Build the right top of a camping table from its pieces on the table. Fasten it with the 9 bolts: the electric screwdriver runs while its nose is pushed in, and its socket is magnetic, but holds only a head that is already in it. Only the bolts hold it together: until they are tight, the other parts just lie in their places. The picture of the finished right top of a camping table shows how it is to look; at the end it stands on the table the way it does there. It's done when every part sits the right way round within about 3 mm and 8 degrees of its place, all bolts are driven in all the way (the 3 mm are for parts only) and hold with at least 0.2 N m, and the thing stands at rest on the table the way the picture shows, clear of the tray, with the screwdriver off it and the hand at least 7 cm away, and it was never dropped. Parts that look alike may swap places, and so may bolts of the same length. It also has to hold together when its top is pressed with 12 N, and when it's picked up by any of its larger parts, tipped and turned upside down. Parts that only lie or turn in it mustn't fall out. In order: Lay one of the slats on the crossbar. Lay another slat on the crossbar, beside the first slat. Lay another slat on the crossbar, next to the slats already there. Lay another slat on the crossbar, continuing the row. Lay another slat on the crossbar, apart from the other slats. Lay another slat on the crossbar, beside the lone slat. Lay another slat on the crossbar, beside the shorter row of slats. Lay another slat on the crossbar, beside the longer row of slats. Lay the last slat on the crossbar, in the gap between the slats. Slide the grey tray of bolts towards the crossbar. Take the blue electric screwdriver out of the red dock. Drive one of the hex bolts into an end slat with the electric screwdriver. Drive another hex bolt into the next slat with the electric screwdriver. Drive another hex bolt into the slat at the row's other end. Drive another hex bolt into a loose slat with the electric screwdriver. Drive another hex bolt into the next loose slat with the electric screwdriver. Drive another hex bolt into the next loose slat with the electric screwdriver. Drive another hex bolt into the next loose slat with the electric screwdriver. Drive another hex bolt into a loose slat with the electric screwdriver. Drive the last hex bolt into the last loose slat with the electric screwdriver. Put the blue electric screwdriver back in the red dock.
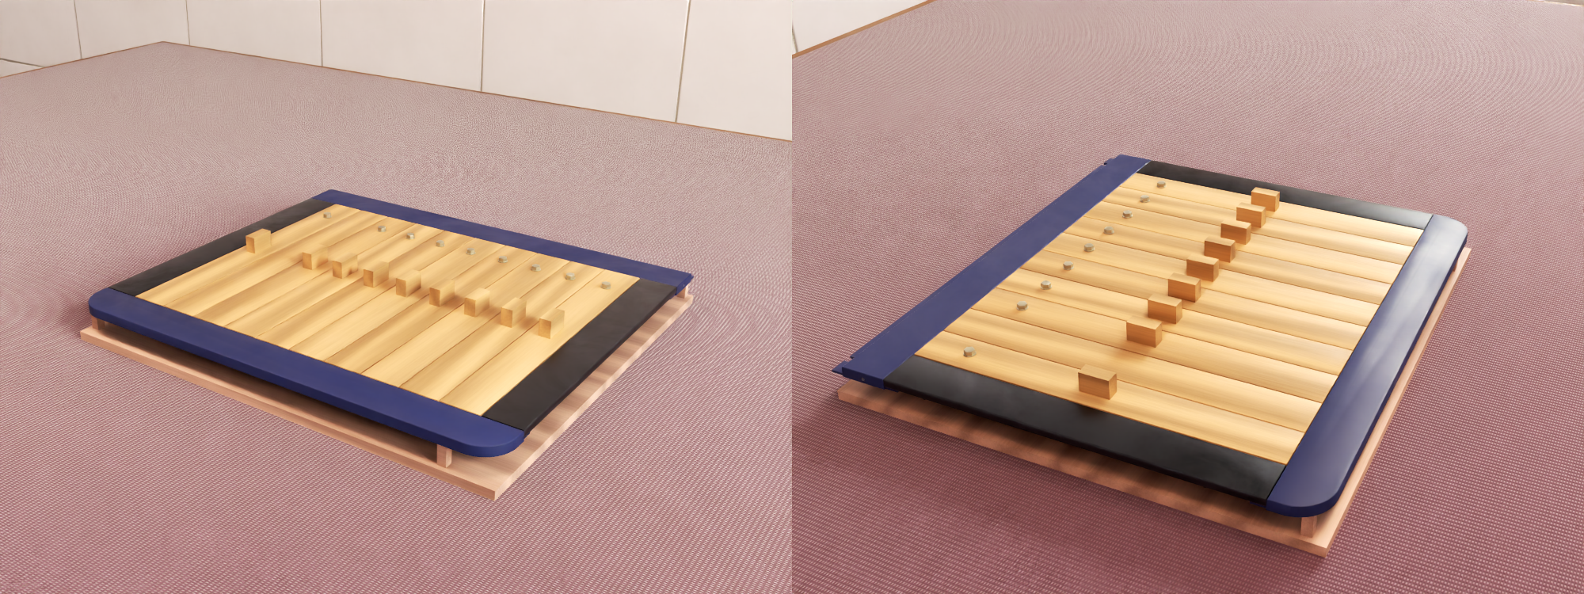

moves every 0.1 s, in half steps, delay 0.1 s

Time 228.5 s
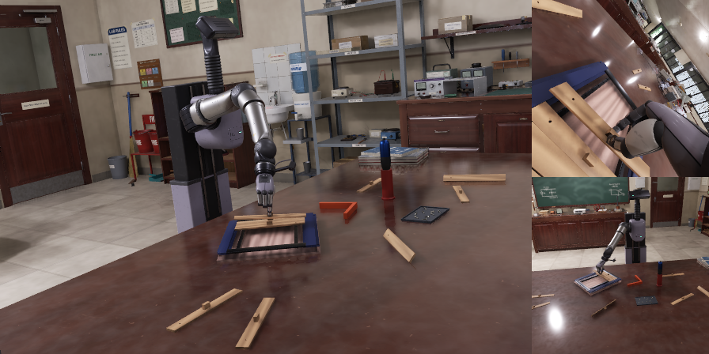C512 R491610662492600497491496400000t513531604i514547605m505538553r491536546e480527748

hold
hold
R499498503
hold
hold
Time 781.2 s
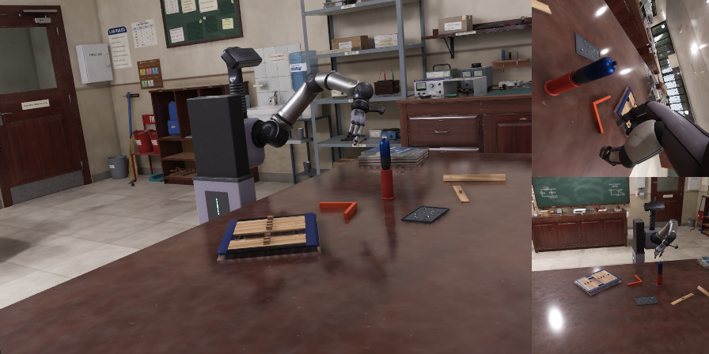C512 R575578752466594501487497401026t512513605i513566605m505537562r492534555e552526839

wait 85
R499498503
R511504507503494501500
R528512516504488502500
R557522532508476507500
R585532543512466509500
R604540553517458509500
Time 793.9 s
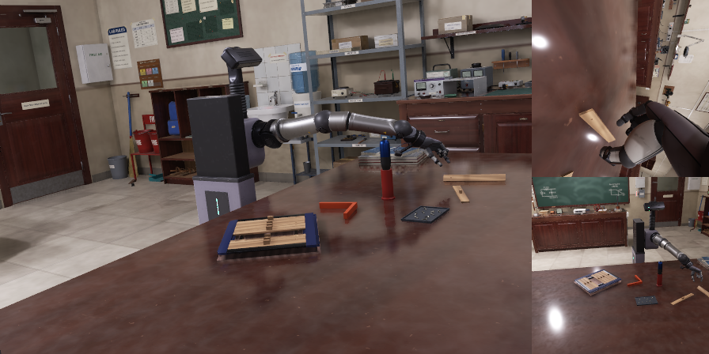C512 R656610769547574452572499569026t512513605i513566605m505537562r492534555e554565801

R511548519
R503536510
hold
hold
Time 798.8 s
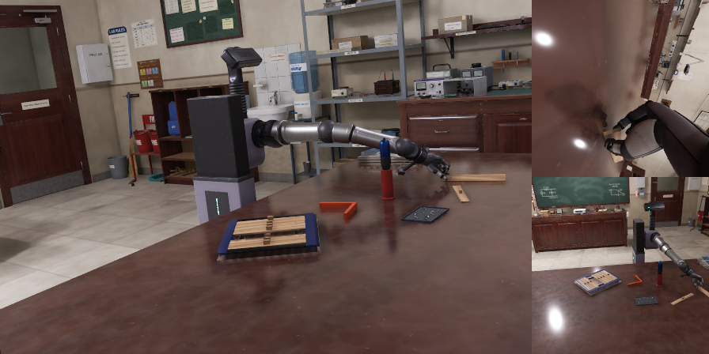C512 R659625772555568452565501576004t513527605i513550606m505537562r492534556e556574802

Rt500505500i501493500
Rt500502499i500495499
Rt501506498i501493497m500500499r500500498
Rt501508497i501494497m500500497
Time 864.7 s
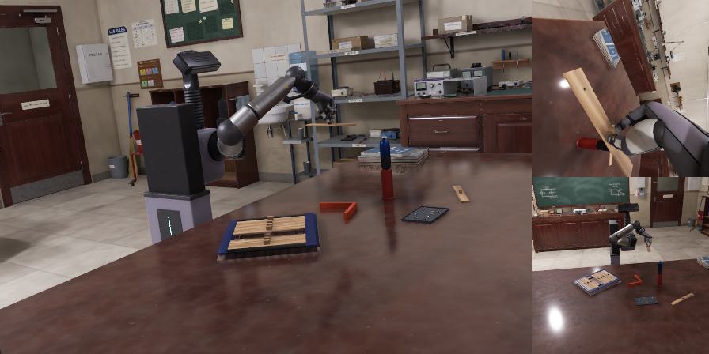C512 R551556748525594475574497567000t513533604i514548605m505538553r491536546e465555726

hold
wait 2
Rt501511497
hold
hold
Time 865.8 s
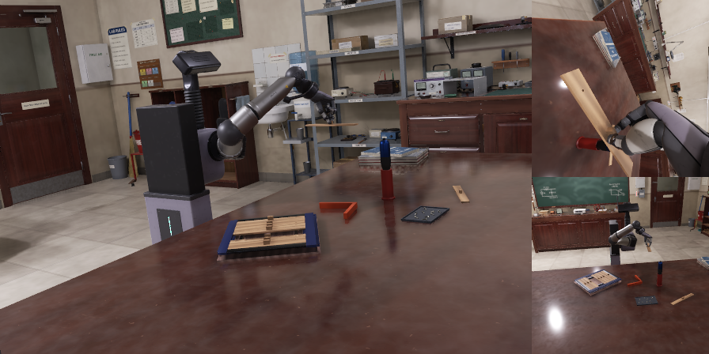C512 R551556748525594475574497567000t513533604i514548605m505538553r491536546e465555726

hold
hold
R507500496500506500500e509504499
R515500487498516501500
R528502472498530501500
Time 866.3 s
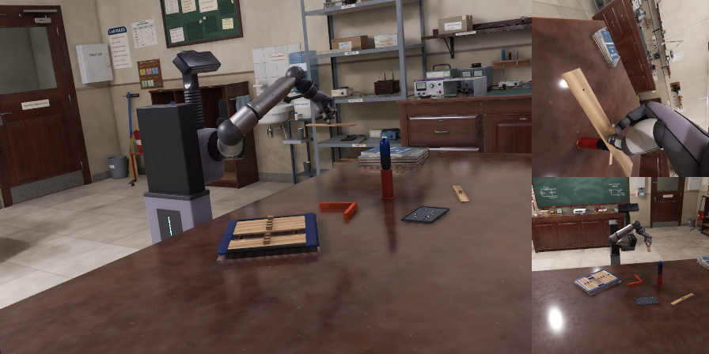C512 R552556747525594475575497566000t513533604i514548605m505538553r491536546e466555726

R538504462497540502500
R544506452497548502500
R547506445497550502500e524470514
R545508439497552502500
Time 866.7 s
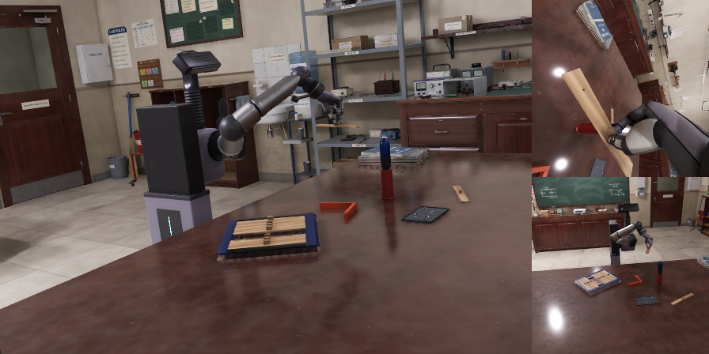C512 R558557741517594469588499548000t513533604i514548605m505538553r491536546e468551727

R545510434496552500500
R540512426496552500500
R538514418494552501500
R536518410494552501500
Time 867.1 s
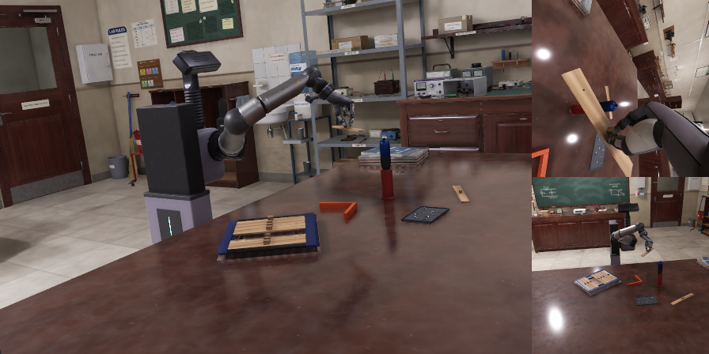C512 R565559730507593465598501521000t513533604i514548605m505538553r491536546e472547730

R535522405494552501500
R533524398496552500500
R529526391495552499500
R521528384495552499500e552508514
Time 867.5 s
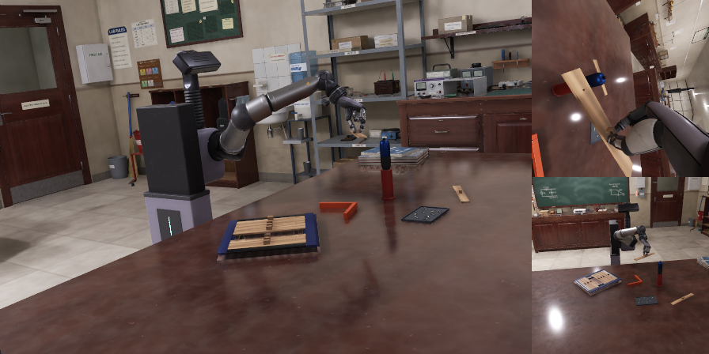C512 R571562714495593462600502492000t513533604i514548605m505538553r491536546e478544732

R510530381493552500500
R500534380493552500500
R491536380493552500500
R482540381495552499500
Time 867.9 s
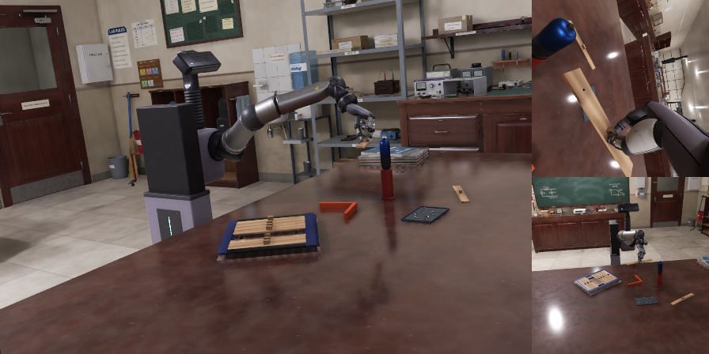C512 R573568694484592463593501463000t513533604i514548605m505538553r491536546e486545735

R471544383495552499500
R455546387495552499500
R443548394495552499500
R428550401496552498500
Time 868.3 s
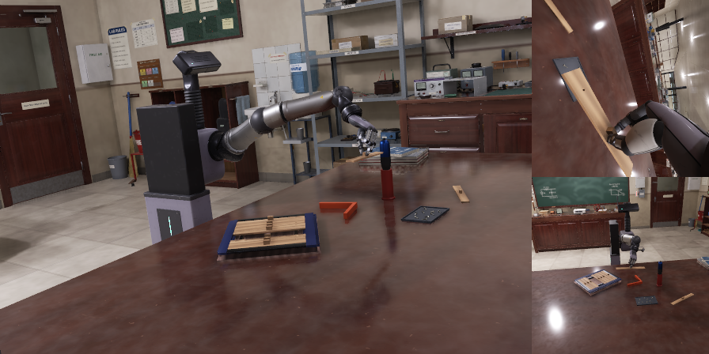C512 R568575675474591467579500438000t513533604i514548605m505538553r491536546e494549737

R418554407496552498500
R406554418497552499500e493540481
R394554430497550499500
R385554444497548499500
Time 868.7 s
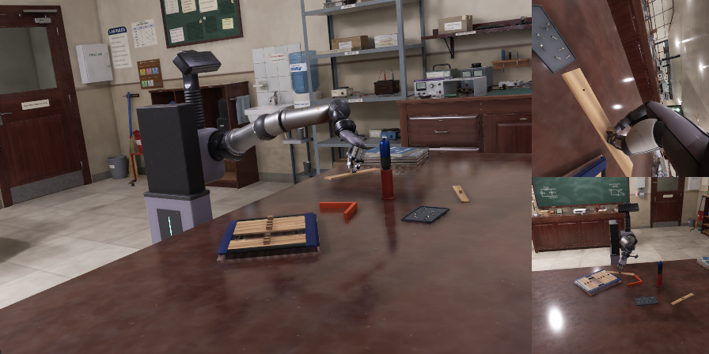C512 R555584660467591475558498418000t513533604i514548605m505538553r491536546e497555735

R374554455497546499500
R371554464499544498500
R368556472499544498500
R368554480500542500500
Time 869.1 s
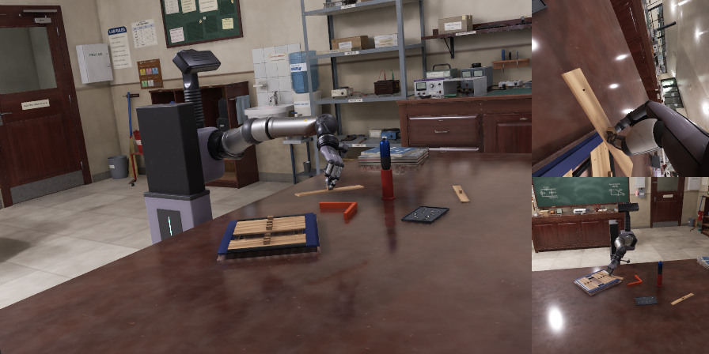C512 R535593652462591482535496406000t513533604i514548605m505538553r491536546e486556729

R365550486502540499500
R363546491502538499500
R365546498502536499500e429482497
R367546501502536499500e465442520
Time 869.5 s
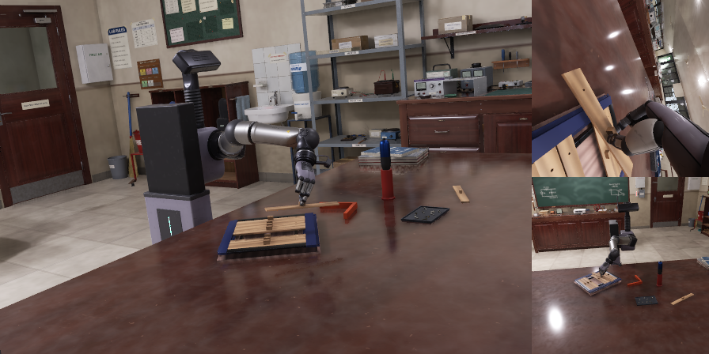C512 R514601649460591491514497401000t513533604i514548605m505538553r491536546e472556726

R366542504502536499500e497422534
R384532503500532500500e515430533
R412526500499524498500e517460520
R449516500
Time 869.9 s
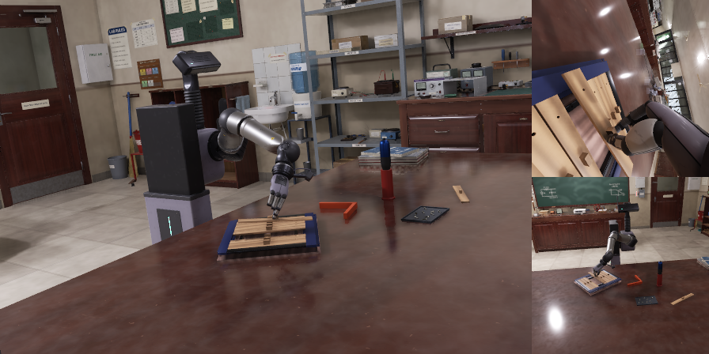C512 R494609649459591499496497400000t513533604i514548605m505538553r491536546e468546730

R475510501
hold
hold
hold
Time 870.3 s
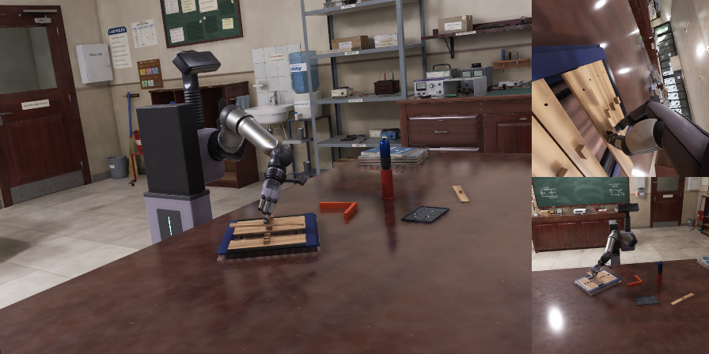C512 R490611649460592501492497400000t513533604i514548605m505538553r491536546e469543731

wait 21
Rt502510496
hold
Rt502510497
hold
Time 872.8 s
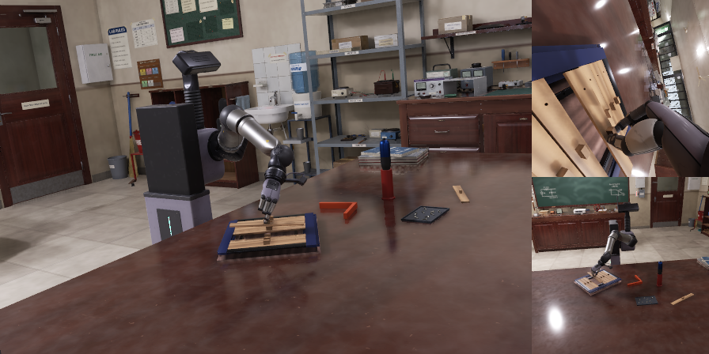C512 R490611649460592501492497400000t514533604i514548605m505538553r491536546e469543731

hold
hold
Ri501490496
hold
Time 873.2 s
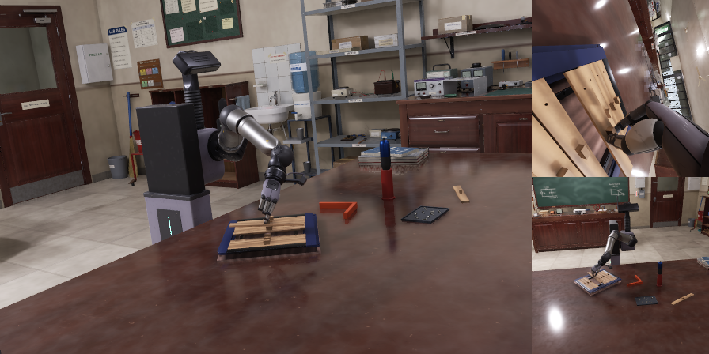C512 R490611649460592501492497400000t514533604i514548605m505538553r491536546e469543731

hold
hold
hold
hold
hold
hold
hold
hold
hold
Rt501511496
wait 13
Rt500510496
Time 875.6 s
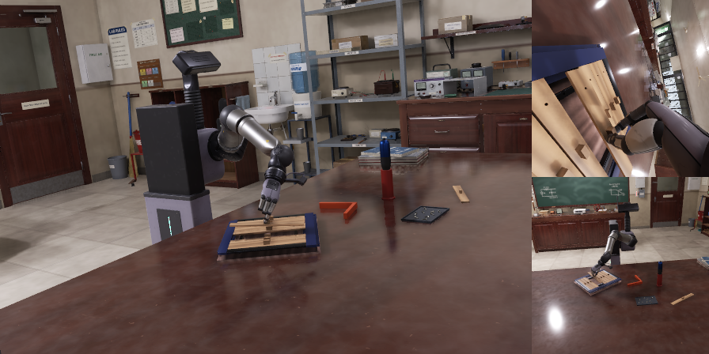C512 R490611649460592501492497400000t514533604i513548605m505538553r491536546e469543731

hold
hold
hold
hold
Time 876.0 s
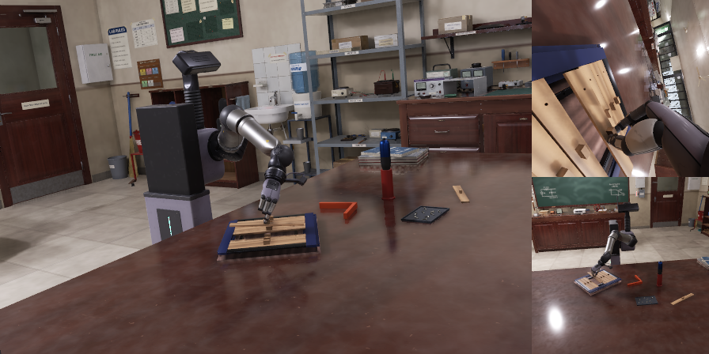C512 R490611649460592501492497400000t513533604i513548605m505538553r491536546e469543731

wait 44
R500508504e510502501
R497518506497502499500
R495530507e517502502
R494532506498502497500
R499526505e517504502
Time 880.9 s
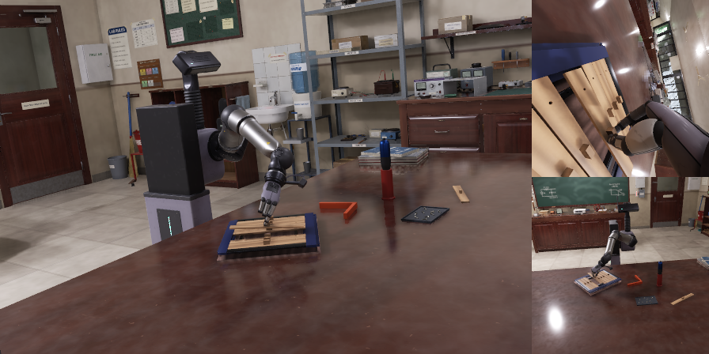C512 R489613649460592500491496400000t513533604i513548605m505538553r491536546e470543731

R503518505500500496500
R507510505499500494500e518500503
R509506504499500494500
R506502506499500494500e515494505
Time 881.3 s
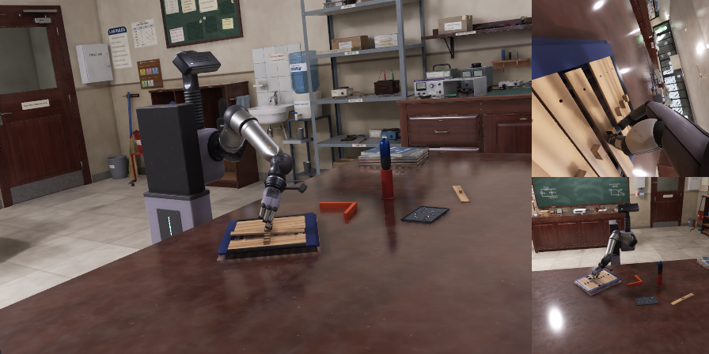C512 R490617650462593500491496400000t513533604i513548605m505538553r491536546e472544731

R501502509499500494500
R498502513t502511497e512488509
R496500514
R497500511e516492507
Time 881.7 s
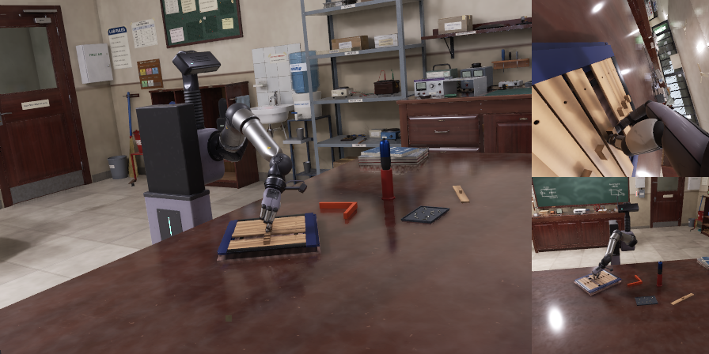C512 R490618650465594500491496401000t513533604i513548605m505538553r491536546e474542732

R499500505
hold
hold
hold
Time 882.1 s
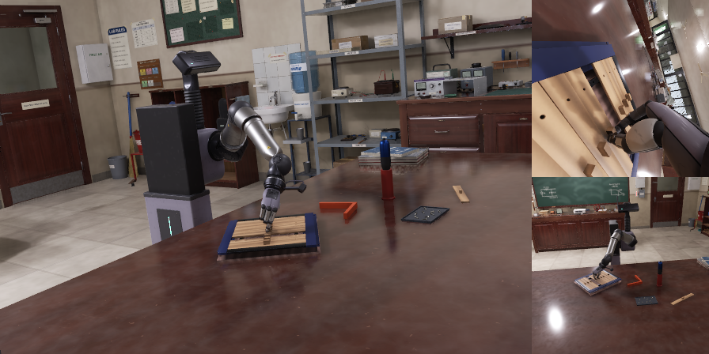C512 R490618651466594500491496401000t513535604i514546604m505538553r491536546e476541733

hold
hold
hold
hold
hold
hold
hold
hold
hold
hold
hold
hold
hold
hold
hold
hold
hold
hold
hold
hold
hold
hold
Ri501492497
hold
hold
hold
hold
hold
hold
hold
hold
Rt502510496
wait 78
Rt501510496
hold
hold
hold
hold
hold
hold
hold
hold
hold
hold
hold
hold
hold
hold
hold
hold
hold
hold
hold
hold
hold
Rt502510496
hold
hold
hold
hold
hold
hold
hold
hold
hold
hold
Rt503518492i503484493m500500501r501500501e508500502
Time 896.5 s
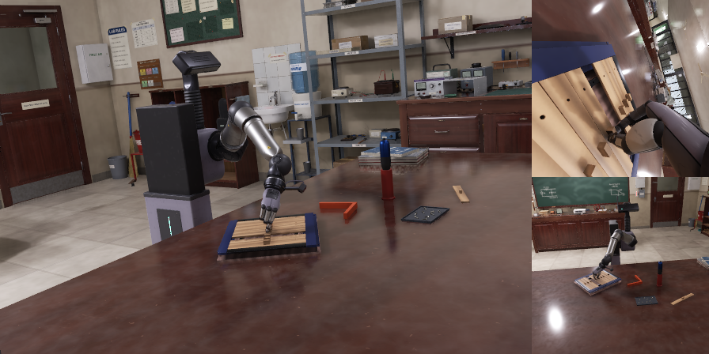C512 R490619651466594500491496401000t513535604i514547604m505538553r491536546e476541733

R500496504t505529483i506473484
Rt502518492i503483493r500500501
Rt500501500i500499500m500500499r499500499
Rt500498500i500502500m500500499
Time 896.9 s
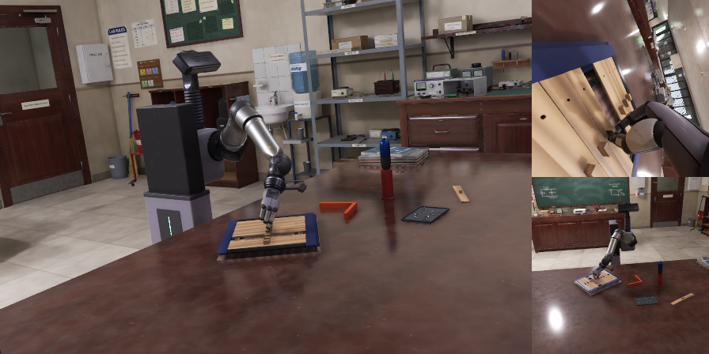C512 R490618651466594500491496401000t513536604i514547605m505538554r491536547e477541734

Rt500497500i499502499
hold
hold
R499496503t500497500i500503500e508500502
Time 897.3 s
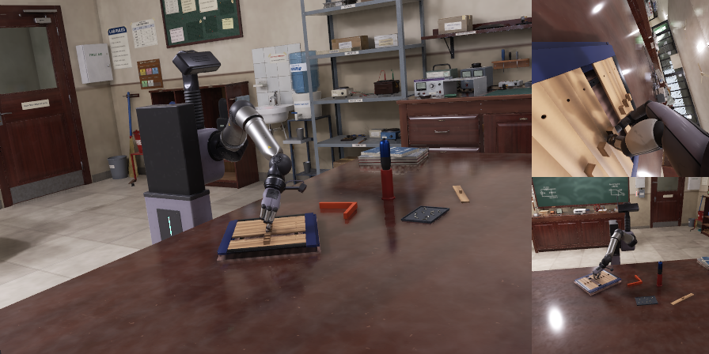C512 R490618652466594500491496401000t513532604i513549604m505538553r491536546e477541734

R500492500
R503488501e515498505
R505482501t500495500i500501501m500499504r501499504
R506474503i499501501m500500505r501497505e515492510
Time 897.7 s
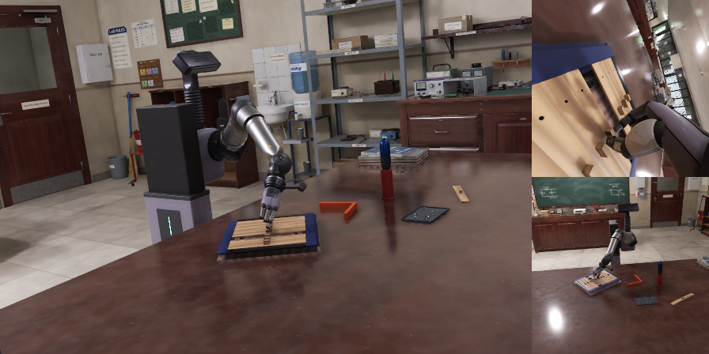C512 R491617651466594499491496401003t513530604i513552604m505538553r491536546e478540734

R506462503i499501501m500500506r501498506e514486513
R505456501t500498501m500498504r500499505
R504458502i500501500m500499504r500500504e511486515
R501466502r500500503
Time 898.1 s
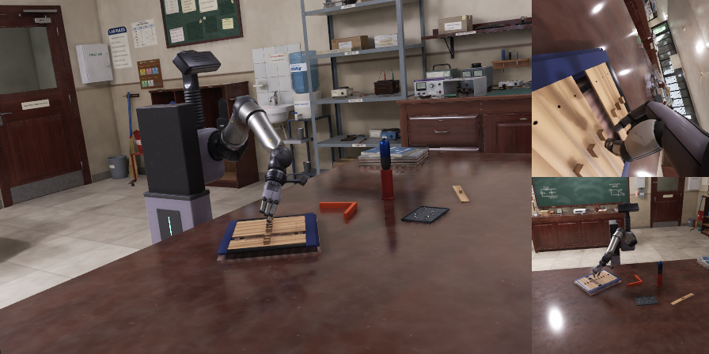C512 R492612651466594499491496401007t513525604i513553605m505536559r492534553e480538736

hold
Rm500500502
Rm500500501
hold
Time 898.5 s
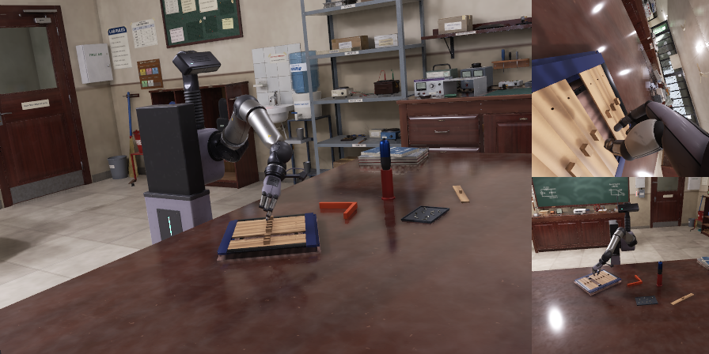C512 R492609651466594500491496401007t513525605i513554605m506536562r492534555e481537738

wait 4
Rt505501500i500507501m500500503
Rt523510497i500526500m499502517r500499509
Rt538526487i507551490m497531541r498511533
Rt539540474i511556478m496575533r493548545
Rt524540470i514542474m500589505r490584520
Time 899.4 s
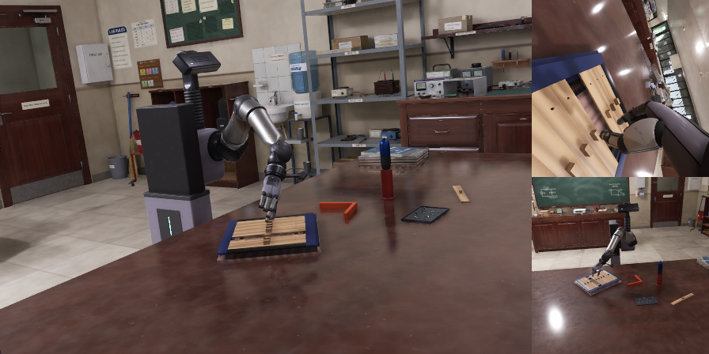C512 R492609651466594500491496401013t534533603i513579606m504539582r492533567e481537738

Rm502566483r491581491
Rt500512490i506509489m503531479r496545481
Rt497504498m501511489r498517484
Rt499502499
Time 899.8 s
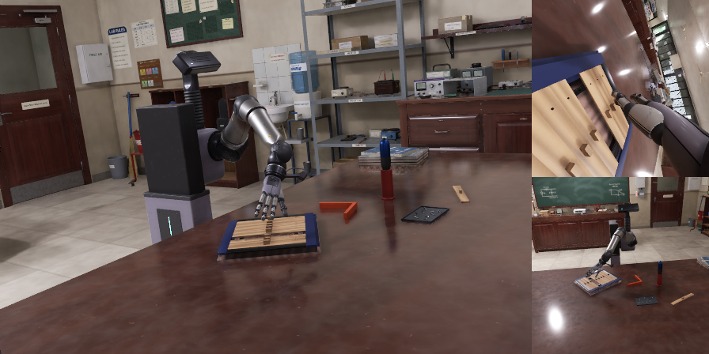C512 R492609651466594500491496401040t559572574i527621580m504628587r481620584e481537738

hold
Rt500501499
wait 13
R499492503i500498502
R499482503t499501500i500496505m500497503r501497503e506494506
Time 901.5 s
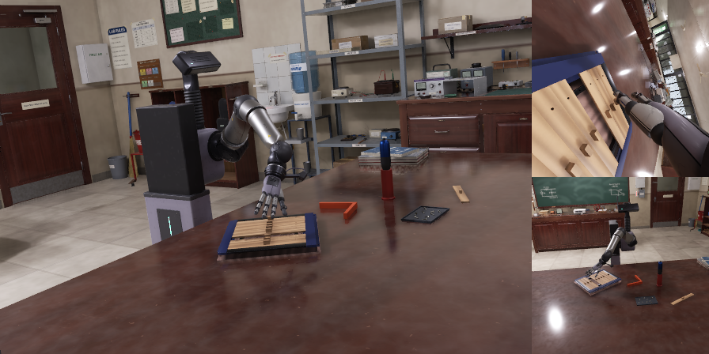C512 R492609651466594500491496401041t558574573i528623578m505632582r480624578e481537738

R499466503t498502499i499494508m500494507r501495506
R498448504i499489511m500490511r501492509e509482516
R498442504m500488511r501490510
R498448504t498501500i499490508m500486512r502488511e509484516
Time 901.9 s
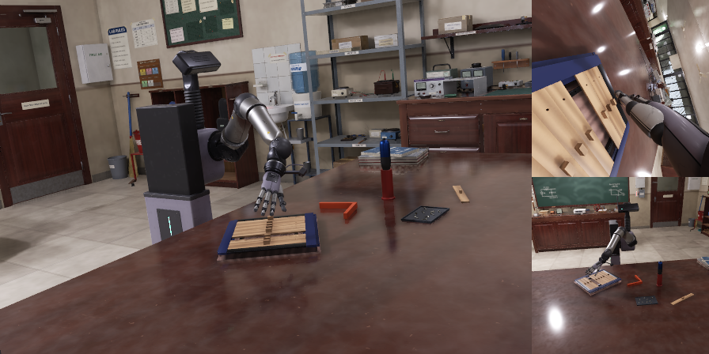C512 R492605651466594499491496401034t556575572i528616586m505626589r481620584e481535739

R499462503t498501500i498487508m500485511r502487510
Ri498486508m500483510r502486509
Rt498501499i498486507m500484508r501486507
Rt498501499i498485506m500484506r501486506
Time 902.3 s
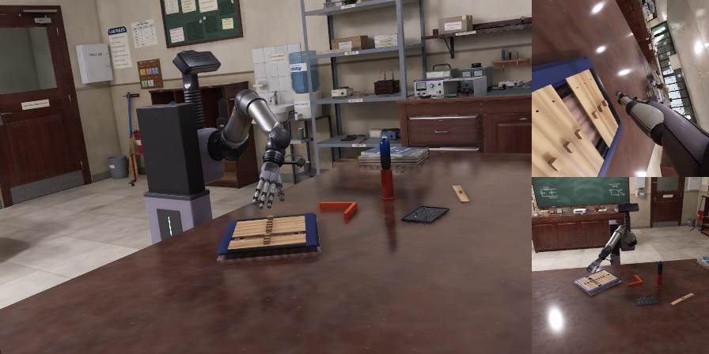C512 R491598651466594499491496401016t554576572i526601597m504608603r483604597e482533741

Rt504497501i500502499m500503498r500500499
Rr500504498
hold
hold
